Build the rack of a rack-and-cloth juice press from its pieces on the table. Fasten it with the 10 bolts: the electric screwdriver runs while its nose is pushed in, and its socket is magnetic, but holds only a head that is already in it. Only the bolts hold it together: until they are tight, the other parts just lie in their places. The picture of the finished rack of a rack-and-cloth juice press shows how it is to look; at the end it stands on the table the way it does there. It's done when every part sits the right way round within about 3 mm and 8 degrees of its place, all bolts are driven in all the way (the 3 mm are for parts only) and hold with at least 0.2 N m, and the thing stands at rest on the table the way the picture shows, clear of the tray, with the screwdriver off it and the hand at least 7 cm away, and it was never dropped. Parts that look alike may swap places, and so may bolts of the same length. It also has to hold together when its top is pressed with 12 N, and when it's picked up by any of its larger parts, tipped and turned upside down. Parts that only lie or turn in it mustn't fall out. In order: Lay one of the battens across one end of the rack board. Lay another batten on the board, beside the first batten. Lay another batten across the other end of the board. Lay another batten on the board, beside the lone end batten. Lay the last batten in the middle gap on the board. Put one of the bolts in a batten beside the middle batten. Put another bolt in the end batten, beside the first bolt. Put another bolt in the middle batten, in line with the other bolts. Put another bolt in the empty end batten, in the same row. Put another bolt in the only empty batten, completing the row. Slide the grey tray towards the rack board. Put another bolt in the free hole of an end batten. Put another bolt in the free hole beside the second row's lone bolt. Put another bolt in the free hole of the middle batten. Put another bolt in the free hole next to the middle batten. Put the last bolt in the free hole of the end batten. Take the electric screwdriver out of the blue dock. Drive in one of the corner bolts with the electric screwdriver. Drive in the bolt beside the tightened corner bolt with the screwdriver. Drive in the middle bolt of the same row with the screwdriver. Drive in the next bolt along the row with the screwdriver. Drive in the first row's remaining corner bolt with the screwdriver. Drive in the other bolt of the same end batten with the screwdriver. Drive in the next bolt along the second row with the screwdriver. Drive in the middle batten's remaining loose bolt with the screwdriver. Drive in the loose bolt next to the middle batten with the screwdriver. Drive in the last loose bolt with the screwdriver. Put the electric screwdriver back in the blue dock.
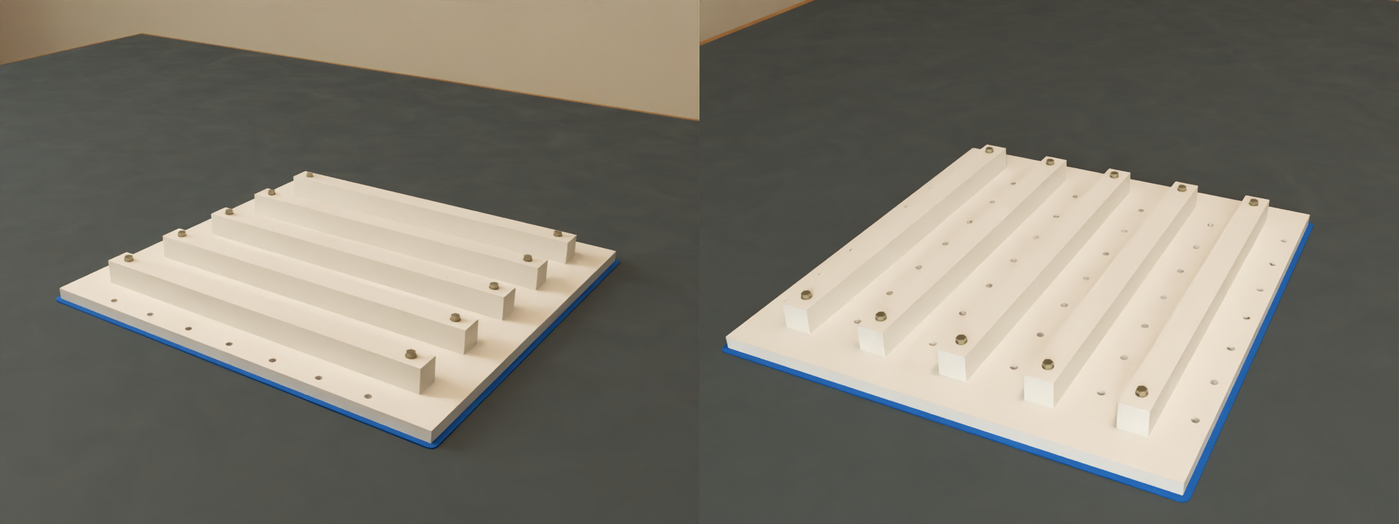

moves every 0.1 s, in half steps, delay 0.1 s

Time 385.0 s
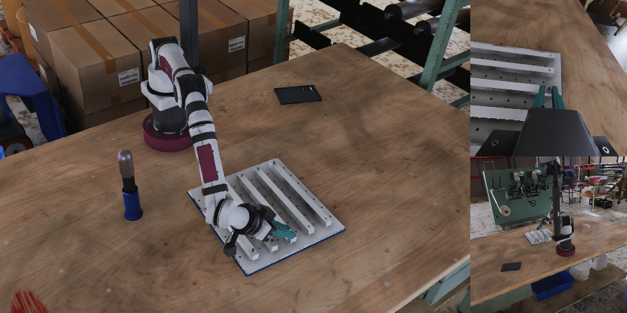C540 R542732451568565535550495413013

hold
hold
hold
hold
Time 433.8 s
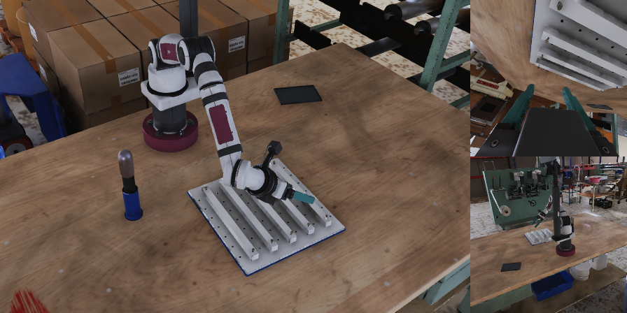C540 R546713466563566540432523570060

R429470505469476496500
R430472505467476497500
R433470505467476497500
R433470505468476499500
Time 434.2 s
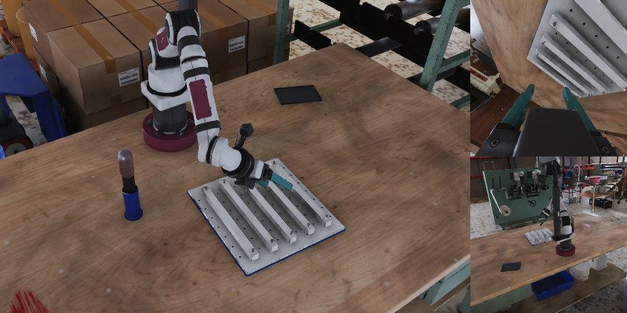C540 R531707467560573533424540552060

R432474504468478499500
R434476503466478500500
R433476501467476501500
R436474502468476503500
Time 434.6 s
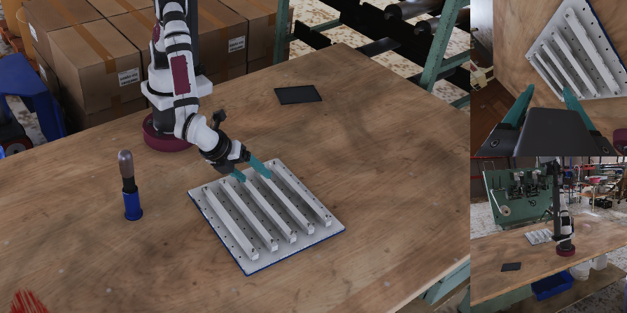C540 R518702467558578523419551529060

R436474502468476503500
R435476504467476506500
R435478504467478506500
R435478504468478508500
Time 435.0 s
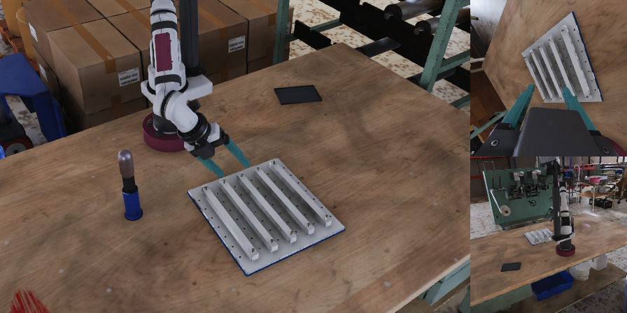C540 R504696468553584513415553503060

R432480504468476508500
R430480505469476509500
R431482502468478512500
R428484501469478514500
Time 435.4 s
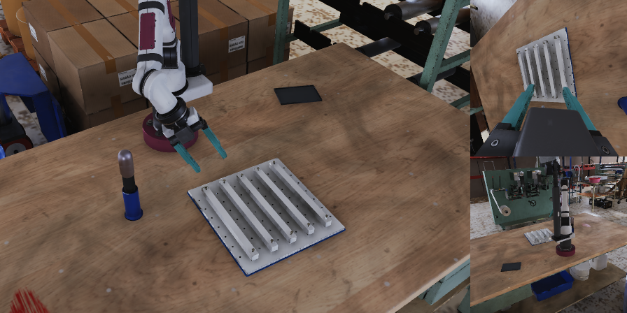C540 R491692469548588501414547479060

R424484501470476516500
R421486500471476517500
R424486501472478519500
R425486503473478521500
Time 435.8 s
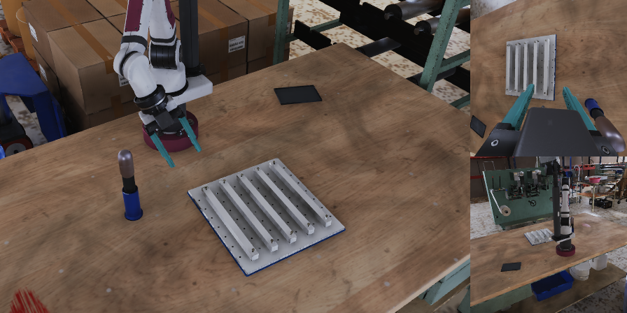C540 R477689469541590490415534459060

R425486503475478522500
R423486504476478524500
R420486503475478526500
R417498505482484523500
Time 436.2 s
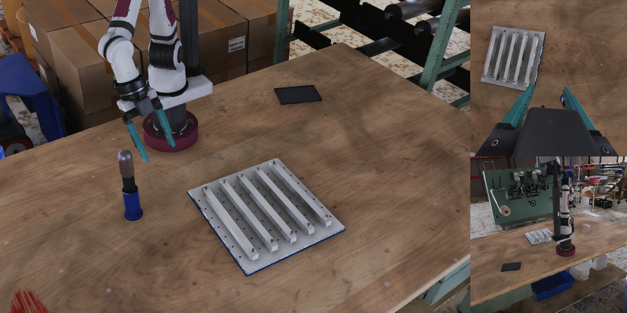C540 R460686469530592477421511440060

R413514507493496517500
R427536506499504512500
R456556502501504506500
R479560499
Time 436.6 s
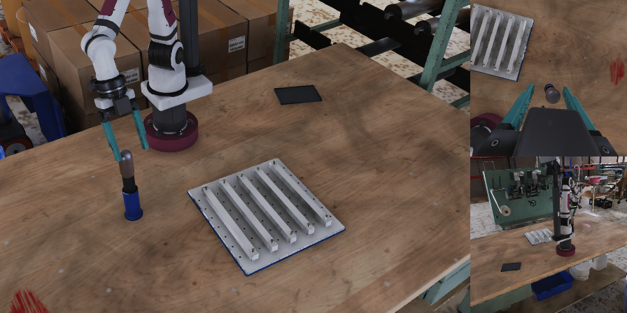C540 R445690470522593472422500437060

R492544497
R497526499
R499512498
R499506498
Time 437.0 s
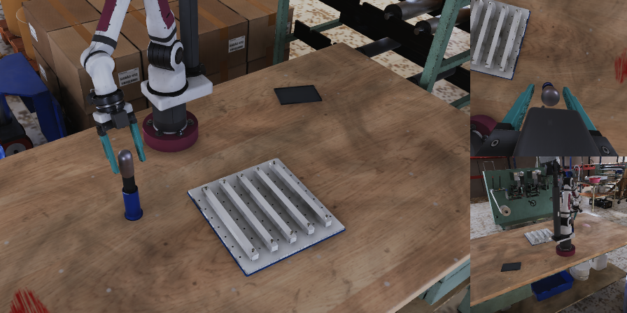C540 R444698470521594473422500437060

hold
hold
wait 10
R498502501
R496510502
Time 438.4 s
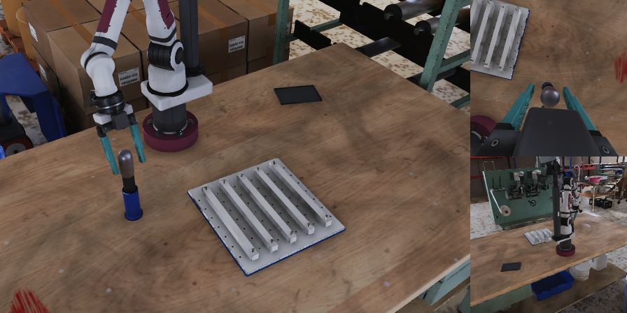C540 R444699470521594472422499438060

R496518500502500499494
R497520499
R499520498500500500484
R500516500
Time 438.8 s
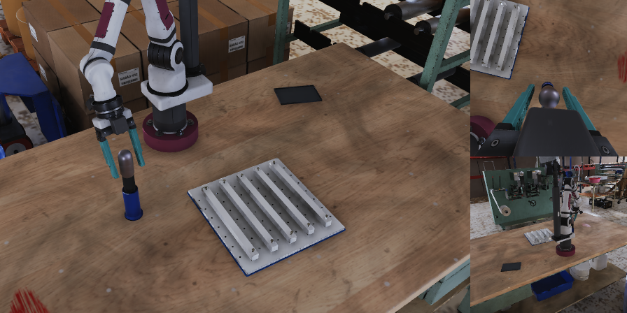C540 R443702470522594473422500437051

R500510500
hold
hold
R500500500500500500460
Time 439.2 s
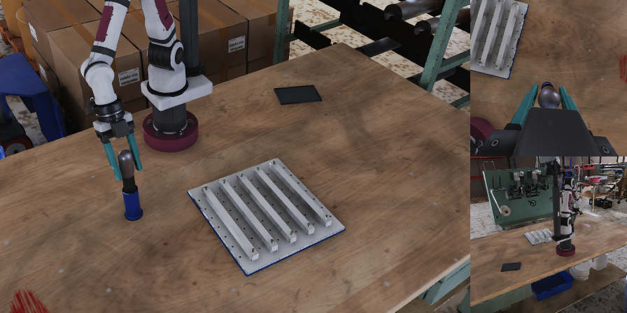C540 R443704470521594473422500438044

R500500500500500500460
R500500500500500500466
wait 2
R500498500
R500494500
R500486500
R500478500
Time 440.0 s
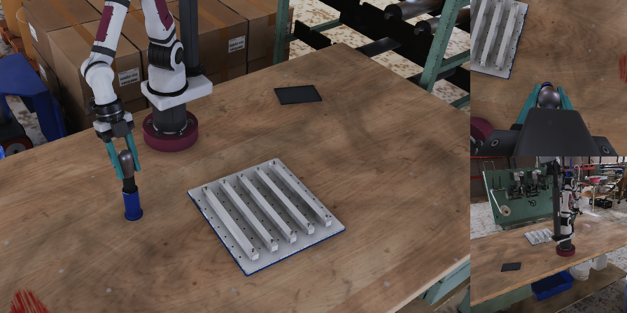C540 R443704470521594473422500437034

R499476498
R499476498
R500480500
hold
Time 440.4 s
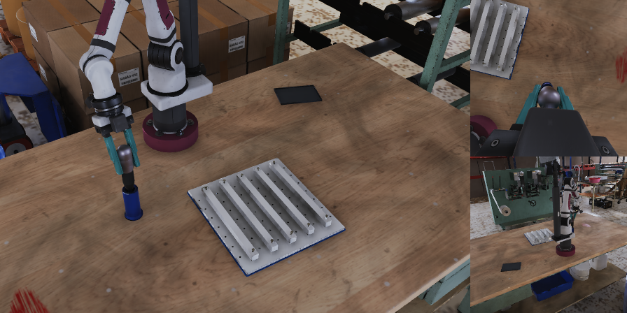C540 R443699470521594473422500437034

hold
hold
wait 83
R500492500
R500482500
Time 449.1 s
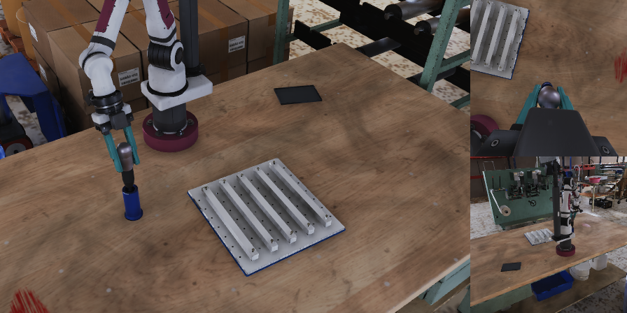C540 R443698470521594473422500438034

R500464500
R499442498
R499422498496500500500
R502410499490498503500
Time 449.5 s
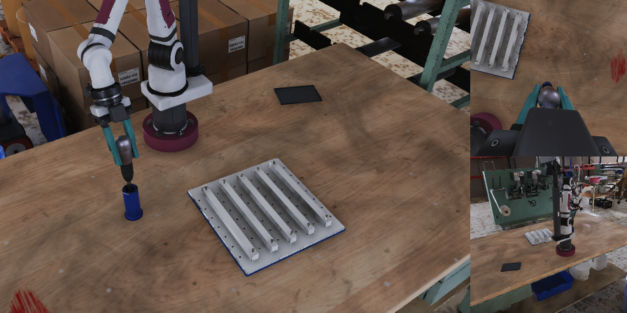C540 R443691470521594473422500438034

R517420502488494504500
R544452511490488503500
R573484523494480501500
R593506533497472499500
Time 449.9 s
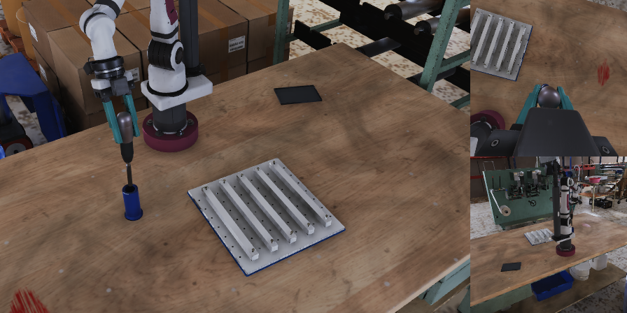C540 R447677470520592467424493435034

R605516538502466499500
R609520541504464498500
R609520541504462498500
R607520541503460496500
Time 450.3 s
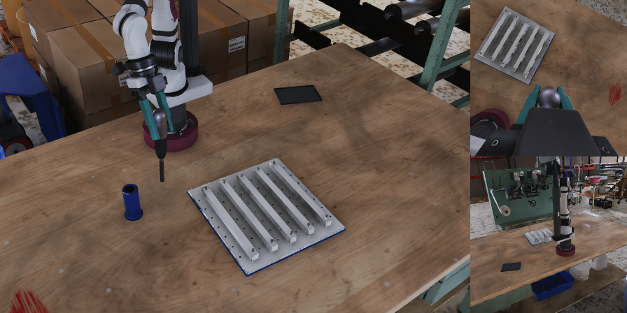C540 R467680478526593472440493420034

R597526540505462497500
R581536535512468498500
R558540526512476498500
R530534514508488498500
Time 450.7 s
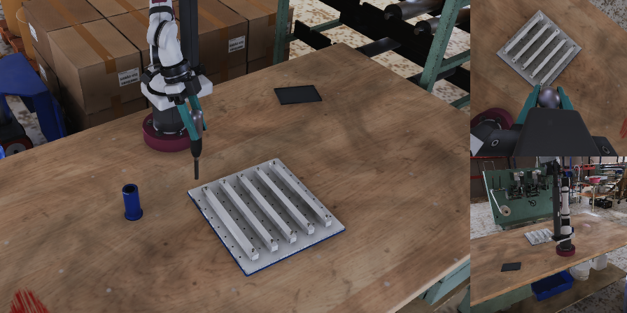C540 R487685485531594484462497408034

R510524506
R501514502
R500508500
hold
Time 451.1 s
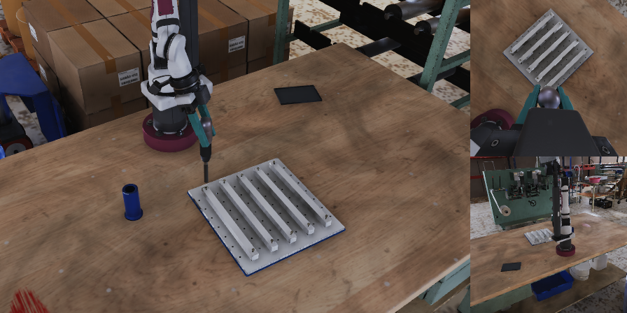C540 R491691487533594489467500406034

hold
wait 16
R498504501
R498510501
R498514501
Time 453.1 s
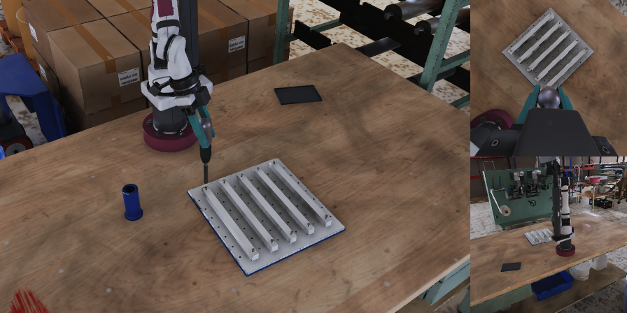C540 R490692487533594489467500406034

R498516501
R500514500
R501508502
R500504500
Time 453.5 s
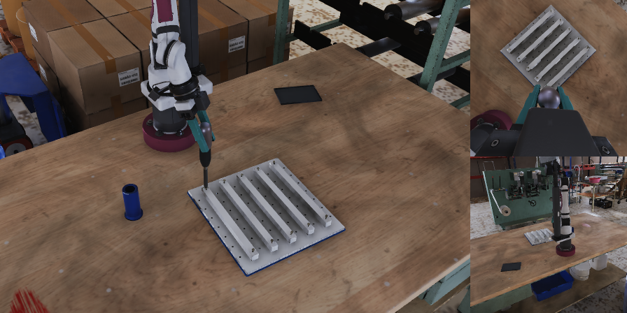C540 R490695487533594489467500406034

R500504500
hold
hold
R500500500
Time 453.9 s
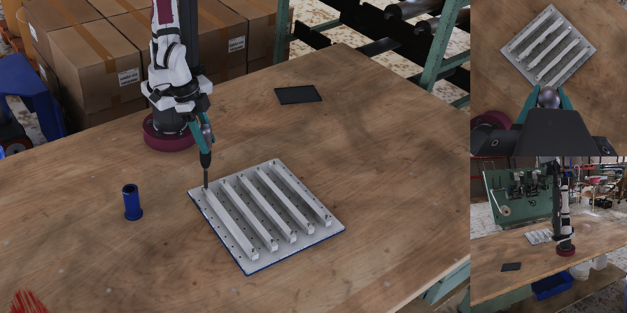C540 R490696487533594489467500406034

hold
hold
hold
hold
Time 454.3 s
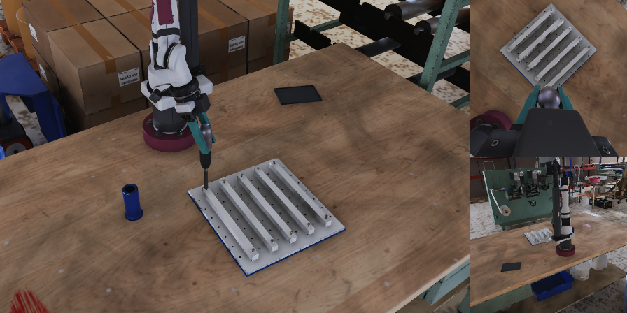C540 R490697487533594489467500406034

hold
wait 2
R501500502
R501502502
R501504502
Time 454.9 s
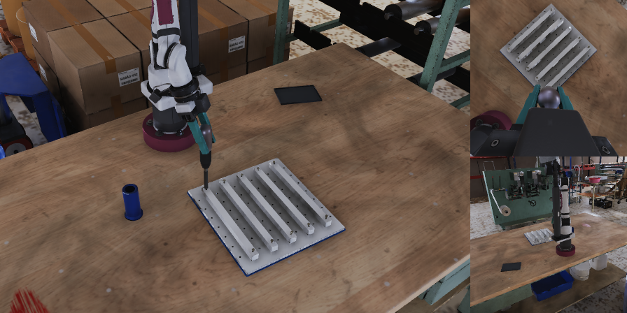C540 R490697487533594489467500406034

R500506500
R500510500
R500510500
hold
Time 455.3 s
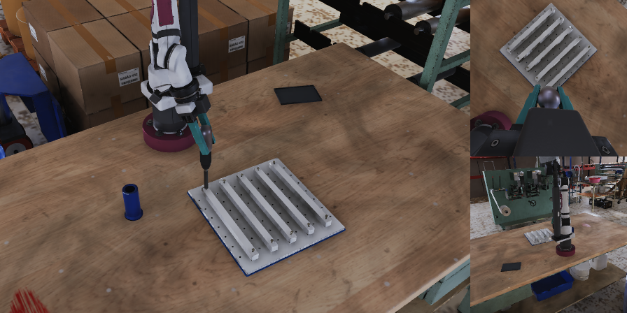C540 R491697487533594489467500406034

R501508502
R501510502
hold
R498510501
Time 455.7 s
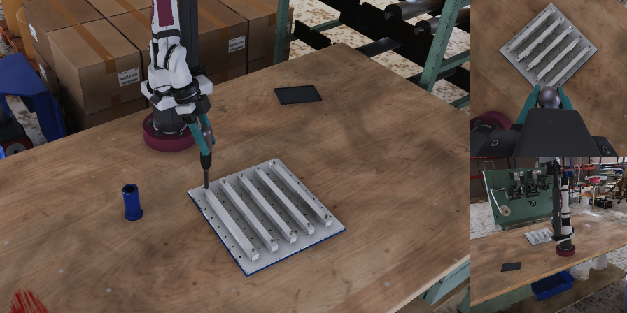C540 R491698487533594489467500406034

hold
hold
hold
hold
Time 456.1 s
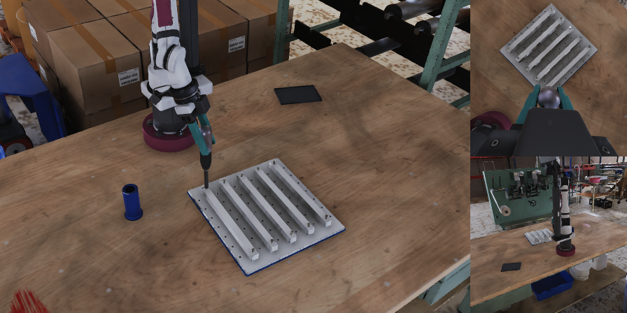C540 R490698487534594489467501406034

hold
hold
hold
hold
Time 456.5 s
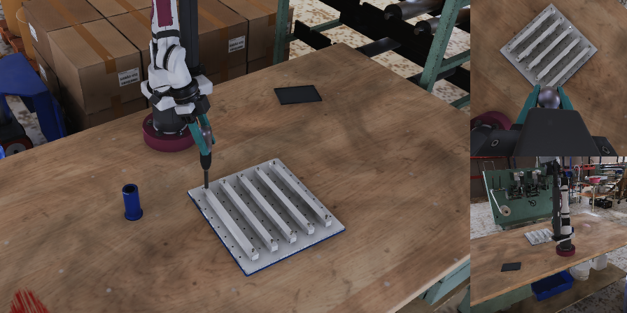C540 R491698487534594489467501406034

hold
hold
hold
hold
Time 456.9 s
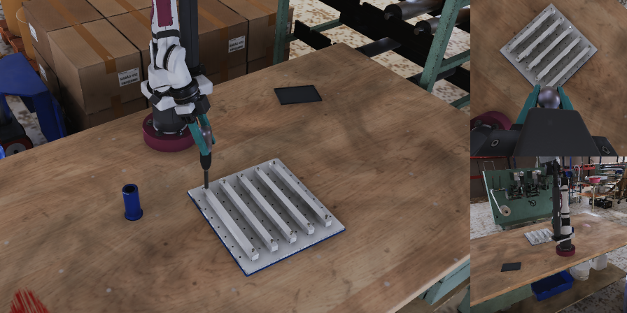C540 R491698487534594489467501406034

hold
R501506502
R501500502
R500496500
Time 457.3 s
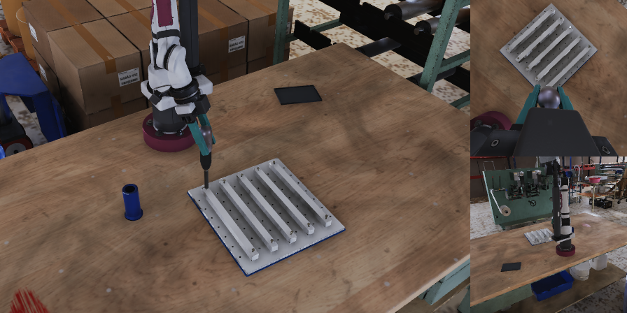C540 R491698487533594489467500406034

R500494500
R500496500
hold
R500500500
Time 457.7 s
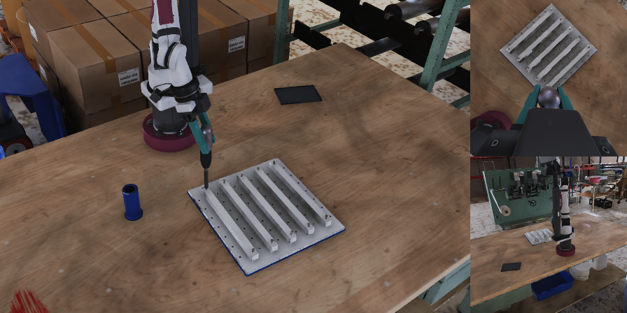C540 R491697488533594489467500406034

R500504500
R500506500
R500508500
R500508500
R500508500
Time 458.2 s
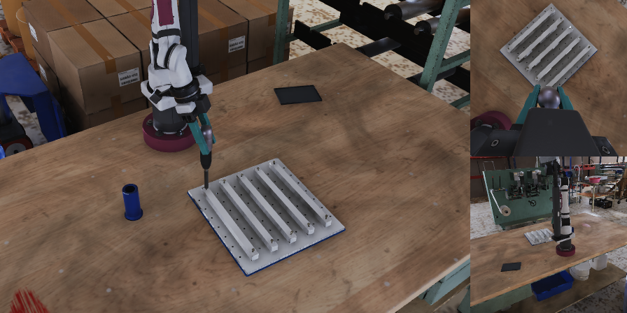C540 R491697488533594489467500406034

R498510501
hold
R498510501
R500510500
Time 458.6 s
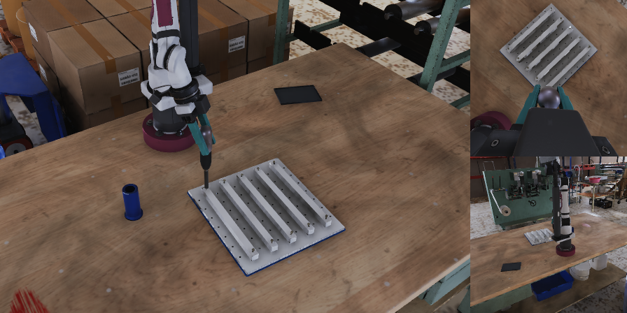C540 R491698487533594489467501406034

hold
hold
hold
hold
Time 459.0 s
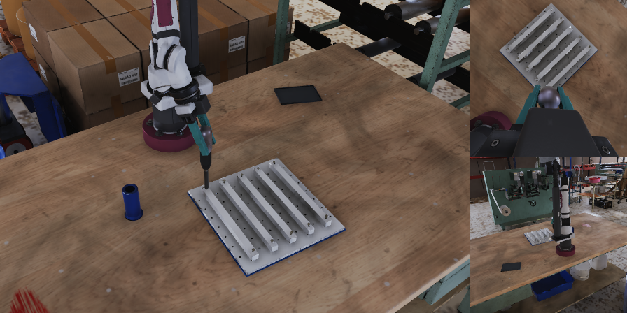C540 R491698487533594489467501406034

hold
hold
hold
hold
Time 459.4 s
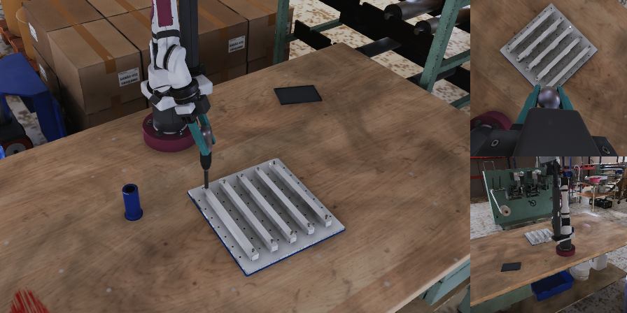C540 R491698487533594489467501406034

hold
hold
hold
hold
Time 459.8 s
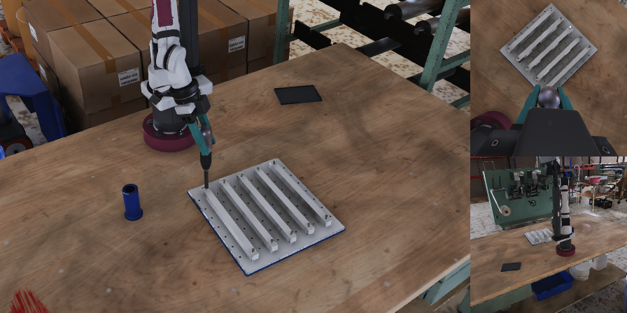C540 R491698487533594489467501406034

hold
R501506502
R501500502
R501496502
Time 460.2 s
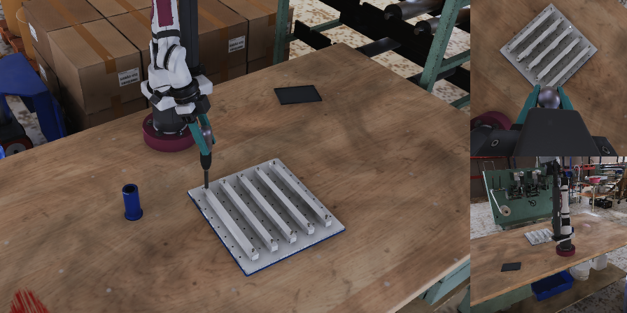C540 R491698488533594489467500406034

R498494501
R500496500
R500496500
R500500500
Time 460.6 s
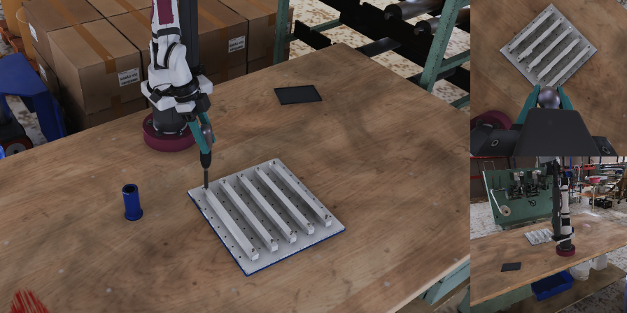C540 R491697488533594489467500406034

R500504500
R500506500
R500506500
R500508500
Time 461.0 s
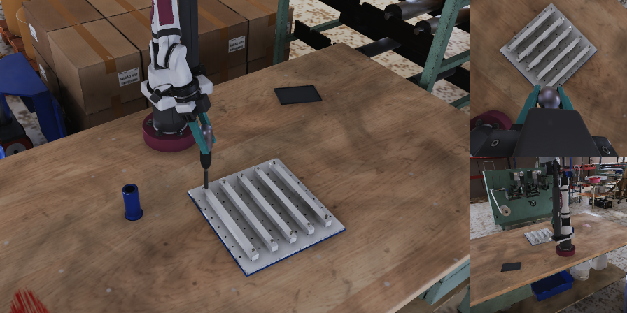C540 R491697488533594489467500406034

R500508500
R500508500
R500510500
hold
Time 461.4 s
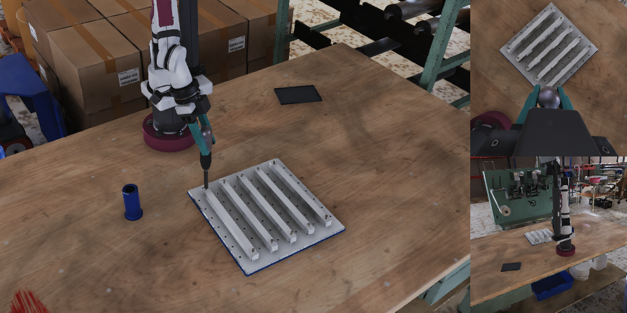C540 R491698487533594489467501406034

hold
hold
hold
hold
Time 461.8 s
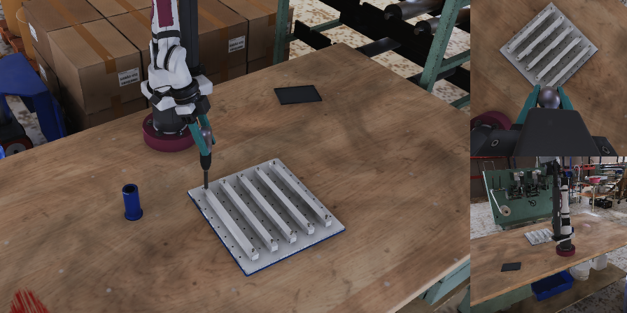C540 R490698487533594489467501406034

hold
hold
hold
hold
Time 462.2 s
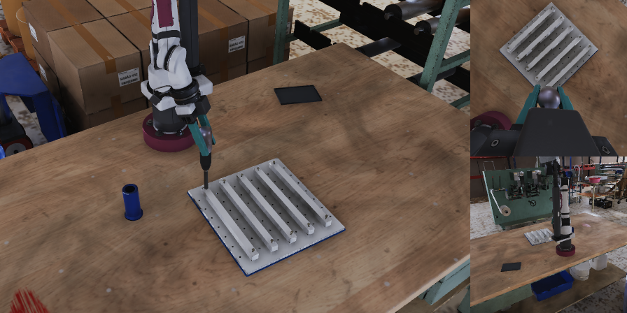C540 R490698487533594489467501406034

hold
hold
hold
hold
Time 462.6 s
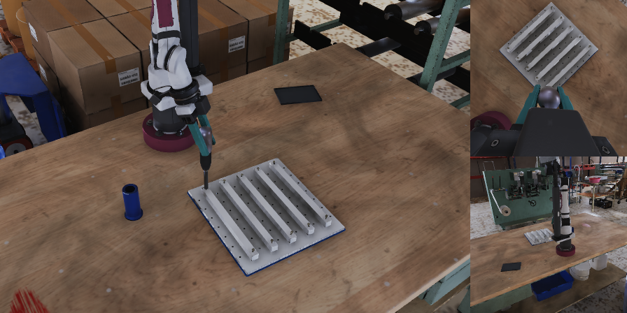C540 R490698487533594489467501406034

hold
hold
R500506500
hold
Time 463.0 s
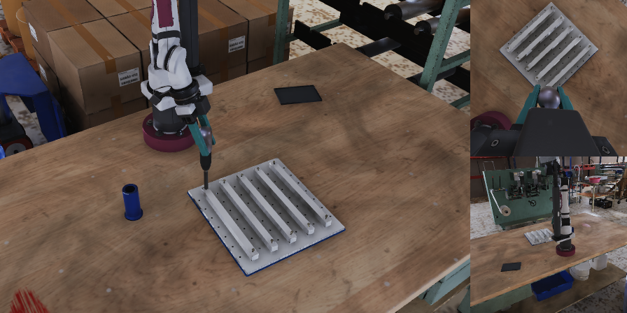C540 R491698487533594489467501406034

R501506502
R501506502
hold
R500506500
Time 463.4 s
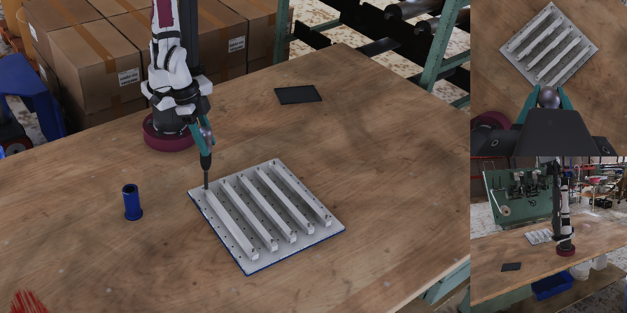C540 R491698488533594489467500406034

hold
hold
hold
R500506500
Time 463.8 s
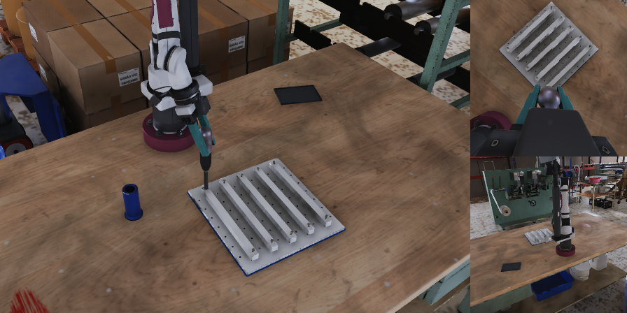C540 R490699488533594489467500406034

hold
hold
hold
R500506500
